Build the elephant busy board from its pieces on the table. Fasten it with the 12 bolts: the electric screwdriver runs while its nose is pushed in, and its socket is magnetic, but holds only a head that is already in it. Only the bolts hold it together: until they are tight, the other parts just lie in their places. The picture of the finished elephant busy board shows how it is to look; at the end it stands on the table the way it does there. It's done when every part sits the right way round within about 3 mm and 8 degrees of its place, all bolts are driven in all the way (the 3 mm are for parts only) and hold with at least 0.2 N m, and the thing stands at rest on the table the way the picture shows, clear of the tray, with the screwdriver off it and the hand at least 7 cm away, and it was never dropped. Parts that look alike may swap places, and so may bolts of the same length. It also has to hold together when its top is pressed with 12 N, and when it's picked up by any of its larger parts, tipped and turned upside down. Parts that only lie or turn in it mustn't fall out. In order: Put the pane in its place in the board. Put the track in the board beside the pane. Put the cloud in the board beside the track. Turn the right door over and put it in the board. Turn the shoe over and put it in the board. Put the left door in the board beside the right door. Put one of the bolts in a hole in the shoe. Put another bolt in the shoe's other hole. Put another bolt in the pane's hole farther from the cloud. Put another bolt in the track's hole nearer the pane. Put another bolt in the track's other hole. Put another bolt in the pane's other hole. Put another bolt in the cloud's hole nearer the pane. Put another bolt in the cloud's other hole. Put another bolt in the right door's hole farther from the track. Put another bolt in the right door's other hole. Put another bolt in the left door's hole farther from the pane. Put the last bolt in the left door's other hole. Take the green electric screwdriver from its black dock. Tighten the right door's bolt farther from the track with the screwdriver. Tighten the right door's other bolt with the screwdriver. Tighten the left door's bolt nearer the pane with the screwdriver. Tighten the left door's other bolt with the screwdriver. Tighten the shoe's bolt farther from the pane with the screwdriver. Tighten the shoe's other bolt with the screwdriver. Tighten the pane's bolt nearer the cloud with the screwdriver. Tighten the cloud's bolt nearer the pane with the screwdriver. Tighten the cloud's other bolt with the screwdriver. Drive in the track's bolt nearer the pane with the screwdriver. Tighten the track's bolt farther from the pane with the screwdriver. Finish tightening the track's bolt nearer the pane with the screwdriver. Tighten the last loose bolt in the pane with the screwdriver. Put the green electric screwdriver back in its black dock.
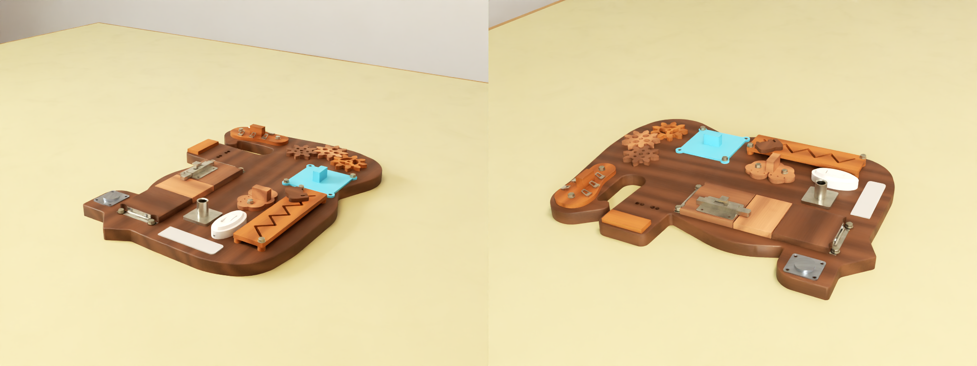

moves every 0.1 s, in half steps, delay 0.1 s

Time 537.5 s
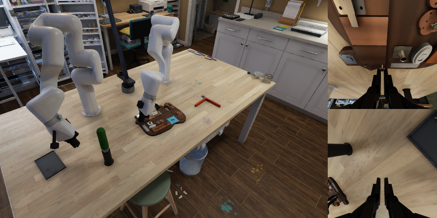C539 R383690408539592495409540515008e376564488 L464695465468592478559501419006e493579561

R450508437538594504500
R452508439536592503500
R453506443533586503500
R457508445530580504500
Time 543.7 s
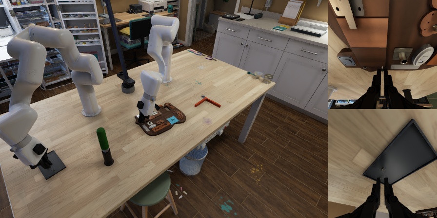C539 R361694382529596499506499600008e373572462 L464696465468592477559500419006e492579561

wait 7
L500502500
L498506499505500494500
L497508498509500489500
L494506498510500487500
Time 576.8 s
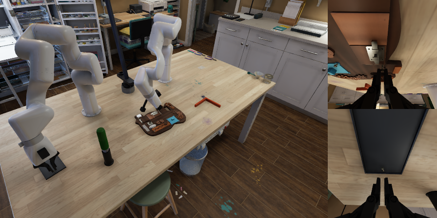C539 R369694378522596482565499576008e375570466 L491694497538588528441500581006e496578562

R502500501
hold
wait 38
L500502500500502500500
L500506500
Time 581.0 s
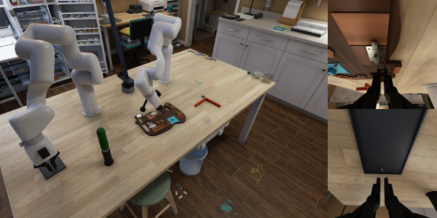C539 R370694378522596482565500576008e375570466 L491695497538588527442500581006e496578562

L500510500
L500508500
L500504500498500499500
hold
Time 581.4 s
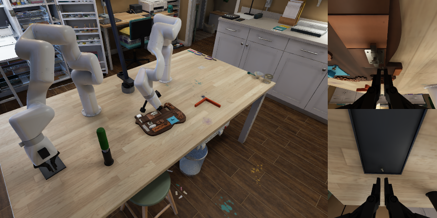C539 R370694378522596482565500576008e375570466 L491696497539588527442500581006e496578562

hold
hold
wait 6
L500504500498500506500
L502508501492500514500
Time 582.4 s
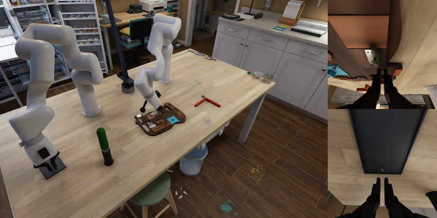C539 R370694378522596482565500576008e375570466 L491696497538589527442500581006e496578562

L506510502489500517500
L503506502490500513500
L502504501
L500504500499500502500
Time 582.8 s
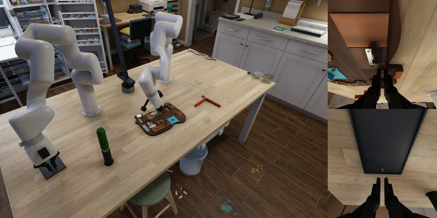C539 R370694378522596482565499576008e375570466 L492697497530593521442501581006e498576566

R500500500
hold
hold
hold
hold
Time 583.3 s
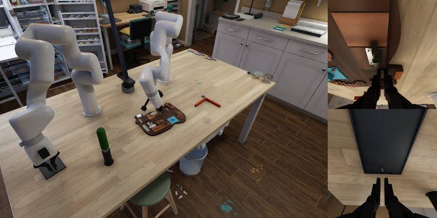C539 R370694378522596482565500576008e375570466 L492697497530593521442500581006e498576566

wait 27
L500502500
L500500500
hold
hold
hold
hold
hold
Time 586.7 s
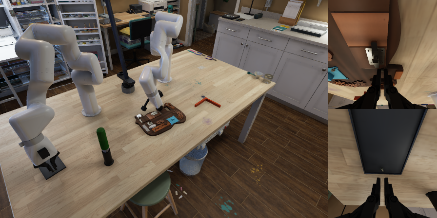C539 R370694378522596482565500576008e375570466 L492697497530593521442500581006e498576566

L500500500500500500515
L500500500500500500505
hold
hold
R500502500
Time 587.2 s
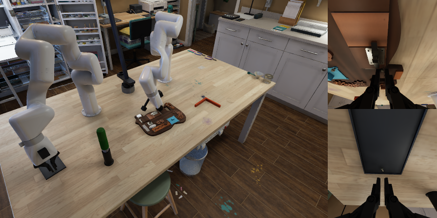C539 R370694378522596482565500576008e375570466 L492697497530593521442500581011e498576566

R500512500
R500522500
R500526500
R500518497
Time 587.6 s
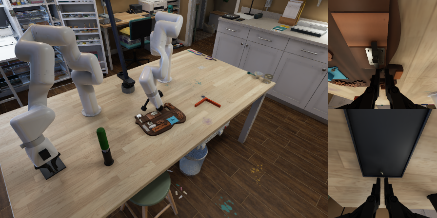C539 R370698378522596482565499576008e375571463 L492697497530593521442500581011e498576566

R500512500 L500494500
R500510500 L500490500
R498506499 L500484500
R500506500 L499486502
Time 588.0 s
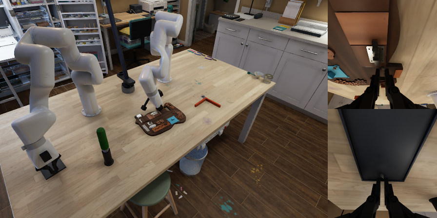C539 R370700378522596482565499576008e375572462 L492696497530593521442500581011e498575567

L500488500
R500504500
hold
hold
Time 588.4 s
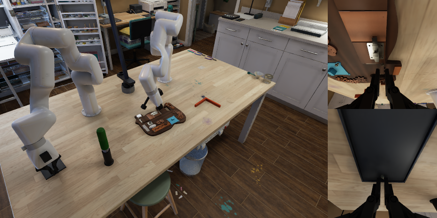C539 R370700378522596481565500576008e375572461 L492694497530593521442500581011e498574567

hold
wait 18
R502504501500500500492
hold
hold
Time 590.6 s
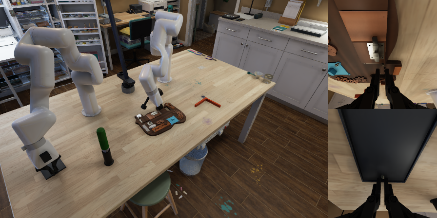C539 R369700378522596481565500576003e375572461 L492694497530593521442500581011e498574567

hold
hold
hold
hold
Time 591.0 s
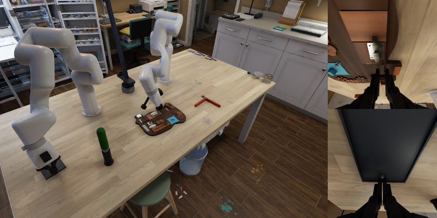C539 R369700378522596481565500576002e375572461 L492694497530593521442500581011e498574567

hold
hold
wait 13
R503496502500498500500 L500494497499496502500
R505474507499490502500 L496478489492484504500
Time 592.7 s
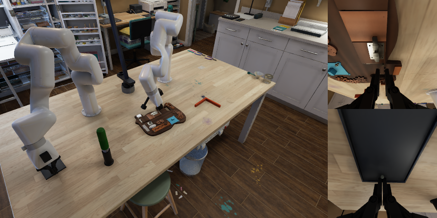C539 R370700378522596481565500576002e375572462 L492694497529593521441500581011e498574567

R510454513495474503500 L492464478483466505500
R519454525485446506500 L486464466475442509500
R532474543480422509500 L484474456470424515500
R539482551476412511500 L480476451469416519500
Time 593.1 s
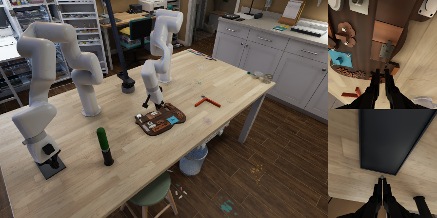C539 R374693384525595481534510594002e376568471 L489687491517598514415507552011e499572571

R539484551474408510500 L476476450474412520500
R539490557474404510500 L477476449477410523500
R538494555471406510500 L478478450482410526500
R539494557471406510500 L478476450488410531500
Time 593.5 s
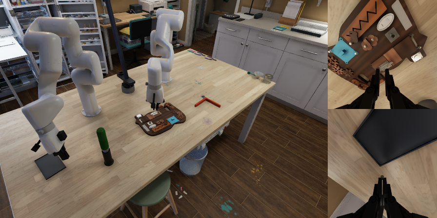C539 R383690396531593481461531587002e377565482 L484682479493600500402493483011e500572572

R538498558470408509500 L477476449494412533500
R541496558468406508500 L478474447497412536500
R541494558467406510500 L476474450503414538500
R543490552465406508500 L478474450508414542500
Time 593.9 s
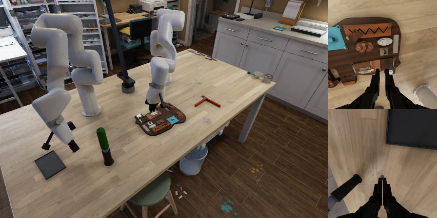C539 R391689407537591482416541536002e378564492 L479676469472595489434472430011e501572571

R545488546465408505500 L478476450512418543500
R547488537465406503500 L476476450517418546500
R548488530465408503500 L478476450521424547500
R553488527463408501500 L482476452524428547500
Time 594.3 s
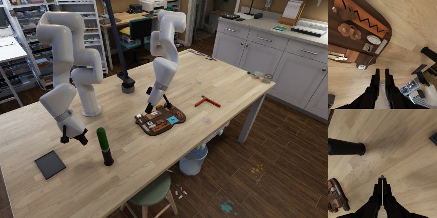C539 R399686414544589486412540474002e377564500 L475672459453586480487471405011e503575567

R556488526462410500500 L482478458526438544500
R561484526460408496500e497502513 L483478461526446541500
R568486531461410495500 L485486465523456536500
R575482534462410490500 L479500468518466529500
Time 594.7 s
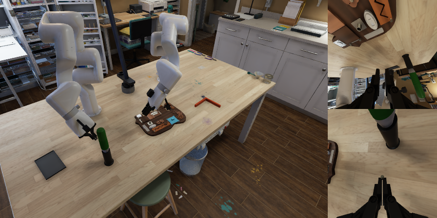C539 R414683421553584494455523414002e376564503 L471668450438574473534493406011e505578563

R577482541464412487500 L471514475512476520500
R584482551465412483500 L471522482507486511500
R585484557471420482500 L473518489
R590480561479432481500 L485514493499500502500
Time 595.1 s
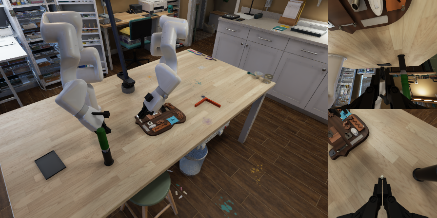C539 R429680430561579508507504400002e374564504 L466671447436571471542500409011e505581559

R591476559489444481500 L492510497
R597480549500458484500 L498504499
R592488532506472489500 L498502499
R581502523508484493500
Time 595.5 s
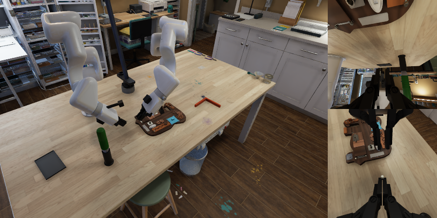C539 R448676440564573526539499408002e377564498 L465672446435570471542500409011e505582558

R560514517507492495500 L498502499
R541522512502498497500
R527520508
R515516507
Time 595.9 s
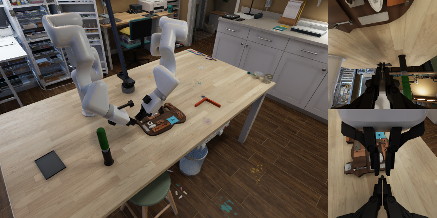C539 R458680443564571530542500409002e381564491 L465673446435570471542500409011e505582557

R509508502
hold
R502502501
R500502500
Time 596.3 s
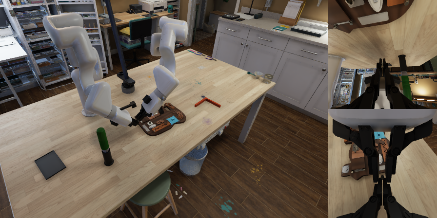C539 R459681443564571530542500409002e382564490 L465673446435570471542500409011e505582557

R502502501
R502500501
hold
hold
hold
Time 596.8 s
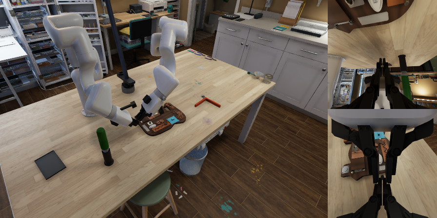C539 R459681444564571530542500409002e382564490 L465673446435570471542500409011e505582557

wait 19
L497506498
L492510497
L491512498
L494506498
L497504498
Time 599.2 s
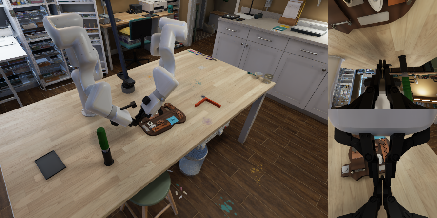C539 R459681444564571530542500409002e382564490 L464674446435570471542500409011e505583556

hold
hold
L498500499
hold
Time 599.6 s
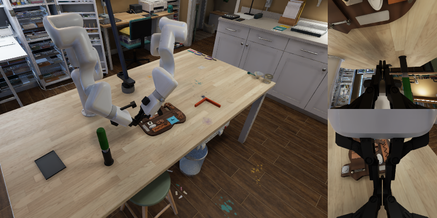C539 R459681444564571530542500409002e382564490 L463675446435570471542500409011e505583556

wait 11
L500500500500500500489
hold
hold
hold
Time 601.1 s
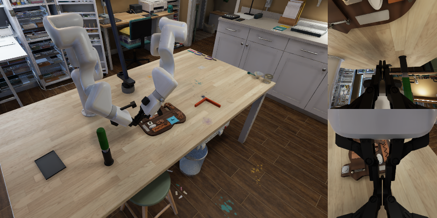C539 R459681444564571530542500409002e382564490 L463675445435570471542500409007e505583556

hold
hold
hold
hold
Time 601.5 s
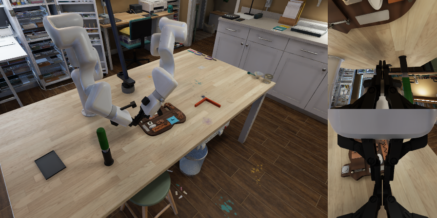C539 R459681444564571530542500409002e382564490 L463675445435570471542500409006e505583556

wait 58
R500500500500500500514
R500500500500500500503
hold
hold
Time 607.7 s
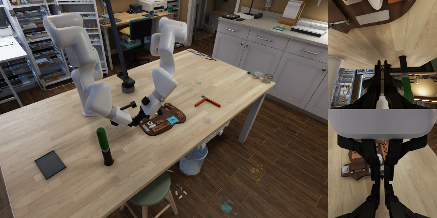C539 R459681444564571530542500409018e382564490 L463675445435570471542500409006e504583556

hold
hold
R496496499
R479486491
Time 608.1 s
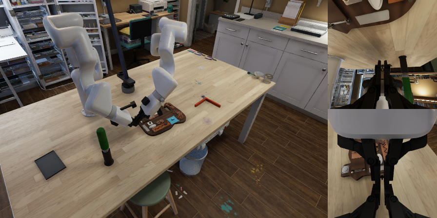C539 R459681444564571530542500409008e382564490 L463675445435570471542500409006e504583556

R459472481500502503500 L504498501500502497500
R443458475498508509500 L518486512496508492500
R432452477495512516508 L533478523490518484500
R422444479493520525500e459512603 L539488531479538468500
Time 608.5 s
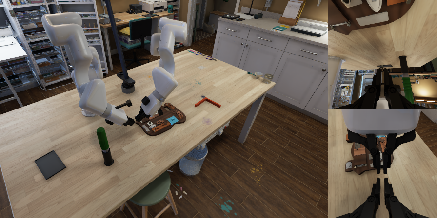C539 R451674440563573526538501408008e375564501 L465673447437572471538497408006e505581559

R417436475494526533540 L535510540473556453500
R425430469495528539500 L528518542473566448500
R430424457494532543539 L529518541474572446500
R433420452495534545500 L532522540478576447500
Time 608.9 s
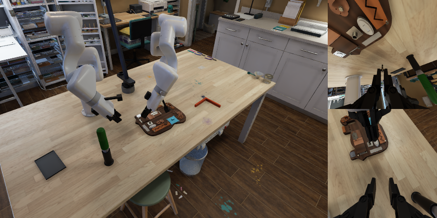C539 R433660433545589511517503402042e371568521 L473675456455587480488472405006e503577563

R439420449495534545500 L529522544483580451500
R453426440498532542500 L528520542489580453500
R470430425500528538500e543482455 L531520542495582455500
R490446410501522531500 L529518541499584459500
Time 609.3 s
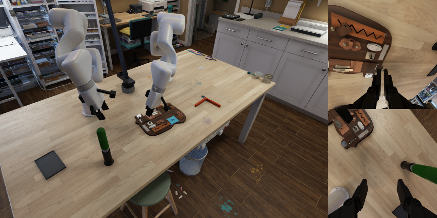C539 R422644420519598501493502400063e377568521 L479679464477597491430477433006e501575566

R509458402500518526500 L531518542505586461500
R517462398501516521500 L532516543510588465500
R519468408501514518500 L529518544518586468500
R515492430500510513500 L531518542524586470500
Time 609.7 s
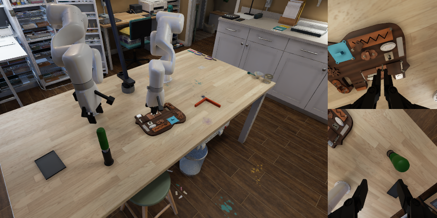C539 R424637403505600500482501402063e382564500 L485682472498600502402498480006e500575566

R509512459501506508500 L529516541528586474500
R504514482 L531514542533586478500
R502504494 L529516541538582481500
R502500501497500500500 L525514535537572486500
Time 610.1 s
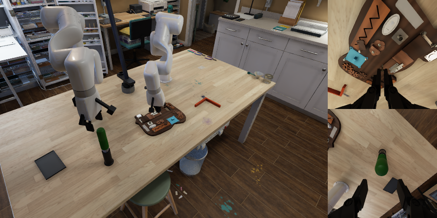C539 R426637395500600501478501402063e383564492 L492686482523596517412512547006e499577563

R500502500 L521516532536560490500
L516516528531548494500
L511520524527540495500
L509526515518526496500
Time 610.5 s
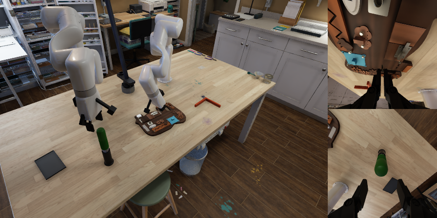C539 R426638395500600500478500403063e383564493 L497689488536589527437502577006e498580560

L502530507510512497500
L500522503
L500510500500502500500
L502504501
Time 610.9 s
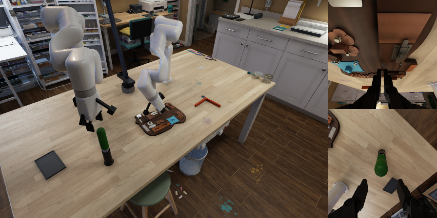C539 R426638395500600500478500403063e383564493 L497693488539588528441500581006e498582557

L502504501
L500502500
hold
L500502500
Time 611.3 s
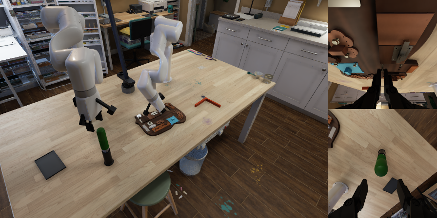C539 R426638395500600500478500403063e383564493 L497694489539588528442500581006e498582557

hold
hold
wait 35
L500504500
L499510502
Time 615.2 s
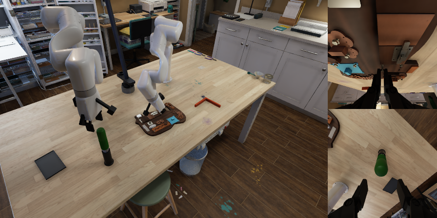C539 R426638395500600500478500403063e383564493 L497694489539588528441500581006e498582557

L500510503
hold
hold
hold
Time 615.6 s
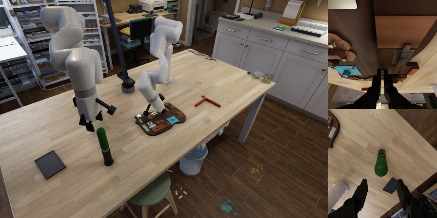C539 R426638395500600500478500403063e383564493 L497696489539588528441500581006e498582557

hold
hold
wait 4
L500502500
L502506501496500505500
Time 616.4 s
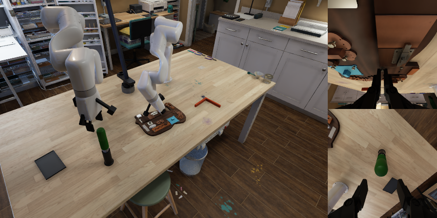C539 R426638395500600500478500403063e383564493 L497696489539588528441500581006e498582557

L503510502490500513500
L506508502486500517500
L502504501490500513500
hold
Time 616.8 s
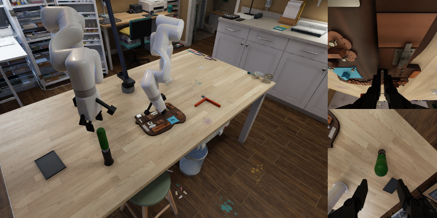C539 R426638395500600500478500403063e383564493 L498697489531593522442500581006e500579560

L500502500
hold
hold
hold
hold
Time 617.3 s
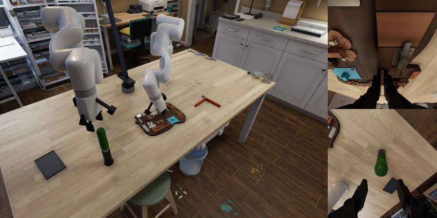C539 R426638395500600500478500402063e383564493 L498697489531593522441500581006e500579560

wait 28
L500500500
hold
hold
hold
hold
hold
hold
L500500500500500500515
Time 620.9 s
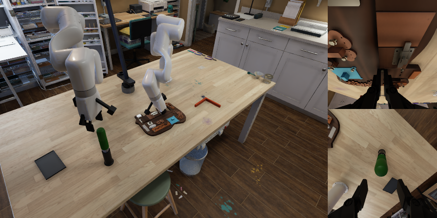C539 R426638395500600500478500403063e383564493 L498697489531593522441500581006e500579560

L500500500500500500505
hold
hold
R503504500
